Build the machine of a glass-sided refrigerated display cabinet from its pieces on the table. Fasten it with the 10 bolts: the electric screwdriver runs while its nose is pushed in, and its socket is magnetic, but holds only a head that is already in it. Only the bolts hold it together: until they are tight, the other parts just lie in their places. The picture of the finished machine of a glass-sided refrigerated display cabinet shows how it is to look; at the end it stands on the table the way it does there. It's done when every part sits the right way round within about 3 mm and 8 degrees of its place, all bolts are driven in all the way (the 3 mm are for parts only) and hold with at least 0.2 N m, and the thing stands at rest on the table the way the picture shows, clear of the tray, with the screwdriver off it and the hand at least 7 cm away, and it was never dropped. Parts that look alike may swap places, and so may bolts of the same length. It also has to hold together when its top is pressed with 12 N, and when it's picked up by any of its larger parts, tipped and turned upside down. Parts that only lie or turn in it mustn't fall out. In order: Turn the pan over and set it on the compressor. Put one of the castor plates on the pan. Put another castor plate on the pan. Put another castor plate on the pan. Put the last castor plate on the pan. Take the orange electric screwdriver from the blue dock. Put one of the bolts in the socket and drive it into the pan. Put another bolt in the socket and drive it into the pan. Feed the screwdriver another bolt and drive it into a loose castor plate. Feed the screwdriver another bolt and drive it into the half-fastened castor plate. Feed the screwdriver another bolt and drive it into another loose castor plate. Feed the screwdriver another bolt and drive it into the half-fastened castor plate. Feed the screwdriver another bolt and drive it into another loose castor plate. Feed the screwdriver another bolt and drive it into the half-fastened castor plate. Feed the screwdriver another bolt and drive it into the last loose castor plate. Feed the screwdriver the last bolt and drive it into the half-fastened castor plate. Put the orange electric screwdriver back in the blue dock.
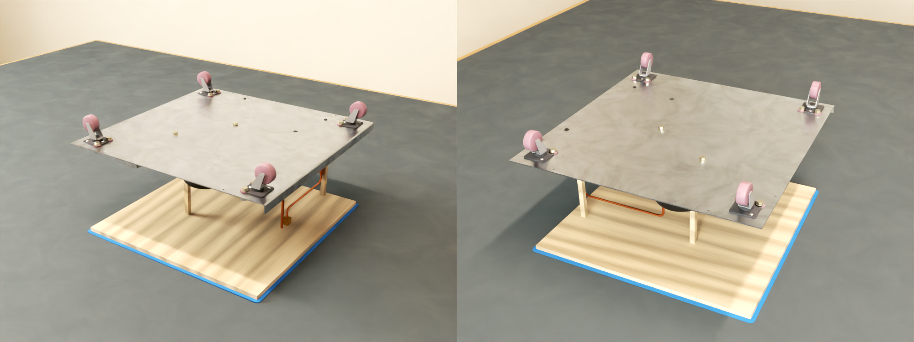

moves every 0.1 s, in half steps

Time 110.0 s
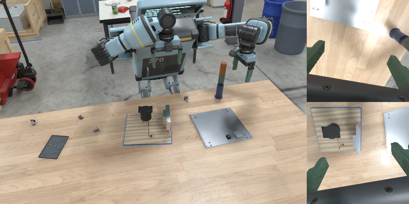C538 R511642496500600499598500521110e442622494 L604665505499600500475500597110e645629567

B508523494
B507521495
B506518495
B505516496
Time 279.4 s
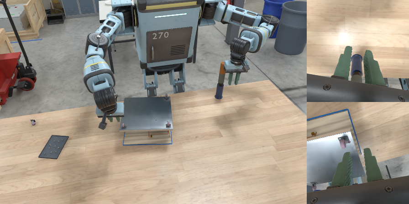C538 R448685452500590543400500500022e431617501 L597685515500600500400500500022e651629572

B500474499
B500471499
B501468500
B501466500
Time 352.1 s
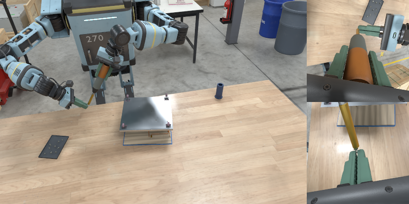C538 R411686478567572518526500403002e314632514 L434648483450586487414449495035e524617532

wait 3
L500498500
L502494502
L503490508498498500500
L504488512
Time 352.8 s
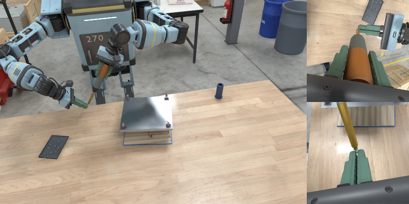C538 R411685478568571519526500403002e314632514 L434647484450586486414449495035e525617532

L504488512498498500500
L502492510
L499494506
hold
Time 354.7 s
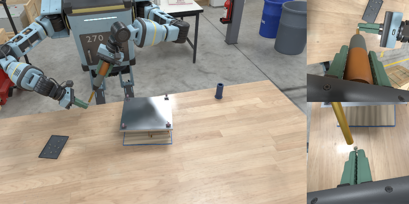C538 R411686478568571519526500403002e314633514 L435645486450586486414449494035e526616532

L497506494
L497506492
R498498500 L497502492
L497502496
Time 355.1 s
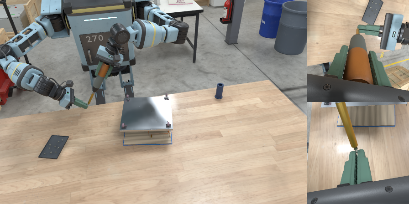C538 R411686478568571519526500403002e314633514 L434647484450586486414449494035e525617532

L498502500
L502502500
hold
L501500496
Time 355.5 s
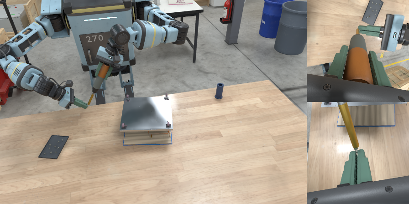C538 R411686478567571519526500403002e313632514 L434648484450586486414449494035e525617532

L497498494
L494496499
L493496505498500500500
L497500509496506499500
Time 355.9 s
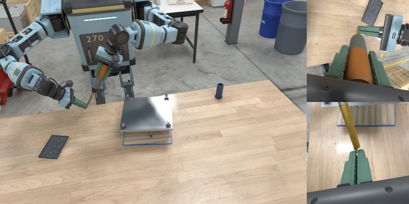C538 R411686478567571519526500403002e313632514 L433647484451586485414450495035e524617531

L503502506491516497500
L504504501481532495500
L504502499472546492500
L502500498468554489500
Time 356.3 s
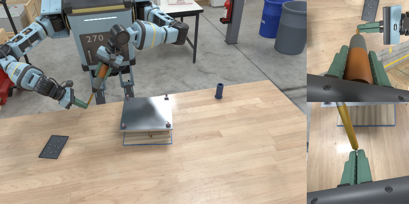C538 R411686478567571518526500403002e314633514 L433648484450585485414453521035e525618532

L498498498465558488500
L496498501463558488500
L496498503462558488500
L499498504462558490500
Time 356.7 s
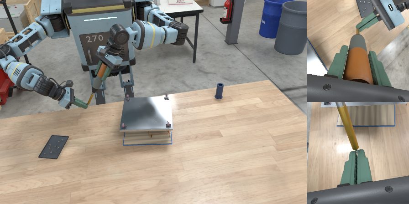C538 R411685478568571518526500403002e314632514 L433648484450585484430472566035e525618532

R500500502 L501498504464558490500e505496503
L502498502464558490500
L502498500464558490500
L500500502464558490500
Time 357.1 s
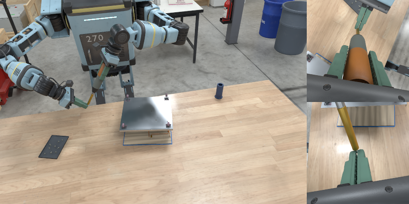C538 R411685478568571518526500403002e314632514 L433648485450585484465497594035e525618532

L500498502464556490500
L500498502470548493500
L502498500479536495500
L500498500488518498500
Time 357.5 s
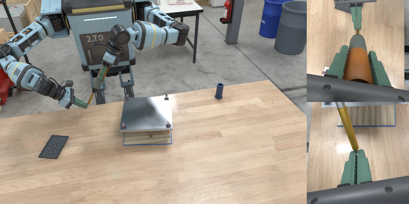C538 R411685478568571519526500403001e314632514 L433648485449584484500519598035e526619533

L500498500494506499500
hold
hold
hold
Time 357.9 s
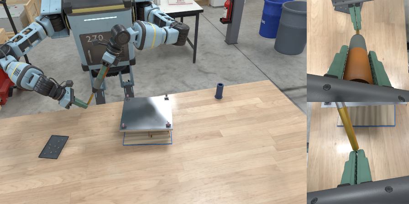C538 R411685478568571518526500403001e314632514 L433648485449584484503521598035e526619533

hold
hold
hold
hold
R500502500500500500514
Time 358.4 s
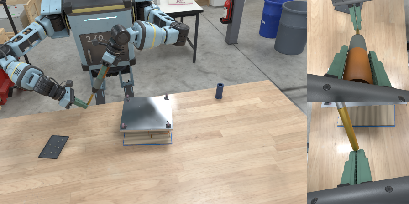C538 R411685478568571519526500403002e314632514 L433648485449584484503521598035e526619533

R500502500500500500510
L500496500
hold
hold
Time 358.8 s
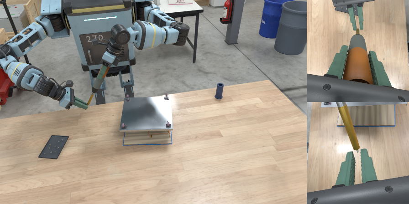C538 R411686478568571519526500403012e314633514 L433648485449584483503522598035e526619533

R496500501 L502494502
R491504497498498500500 L507490503
R481510493492494503500 L517488503502500498500
R467520487487488508500 L533490503503500493500
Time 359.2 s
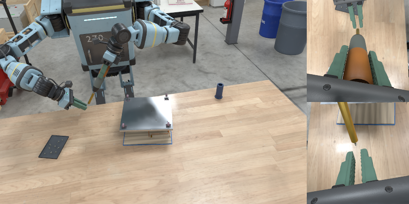C538 R409687478567572518528498404012e313633515 L435647486450585484503521598035e527618533

R452536480478480516500 L557494503504500487500
R443550473469470523503 L577502501507500481500
R434560468464460528500 L593510499508500474500
R427568466463454531500e509492490 L603514499510500472500
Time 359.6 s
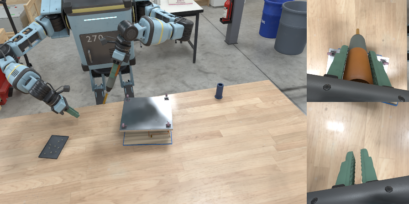C538 R397697472551585514549485414012e313632514 L450647486462592488506516599035e532615536

R423570466465452534500 L609514498510500472500e530476521
R423568466467448536503 L611512500509500470500
R423564464472446537496 L609510500509500470500
R425564464476448537500 L603516499510500472500
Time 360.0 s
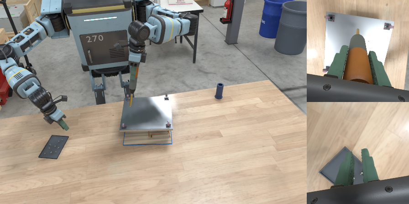C538 R380712465523597507581485444011e316632512 L474650486483598495509507599035e538611541

R434562468481454532500 L586518496508500476500
R445556477488462526500 L566520495507500481500
R465548486493474519500 L540522497504500487500
R480536489496486513500 L522522500501500492500
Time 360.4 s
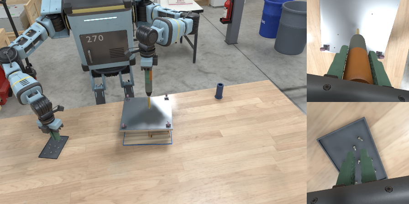C538 R369724459502600501595498470011e321635510 L489655485498600500509501600035e540611543

R491524495497494507500 L508516501
R498514498 L500508502
L498502500
hold
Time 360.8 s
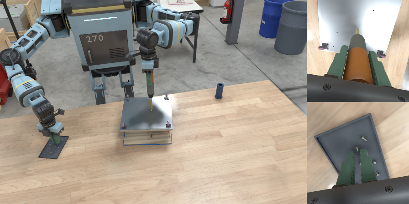C538 R368727459499600499596501473011e323636510 L490658485499600499509501600035e541612543

hold
hold
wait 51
L498500502
R500502500 L498502502
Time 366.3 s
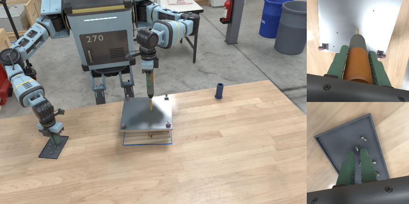C538 R368727458499600499596501473011e323636510 L489658485499600499509501600035e541612543

R500504500 L498504502
R500506500 L500502500
R500506500 L504500501
R500506500
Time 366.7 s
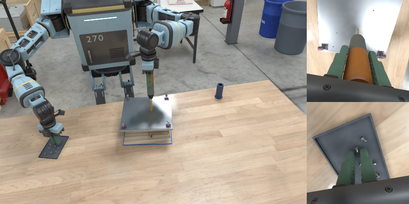C538 R368729458499600499596501473011e323637510 L490659485499600499509501600035e541612543

R500506500
R498506500 L500498500
R498504500 L498500498
hold
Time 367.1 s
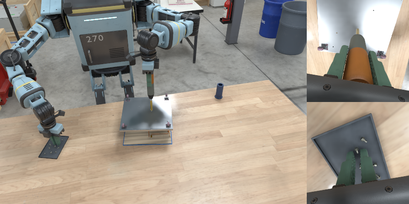C538 R368729458499600499596500473011e323638510 L490659485499600499509501600035e541612543

hold
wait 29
L500498500
L500500500
L500504500
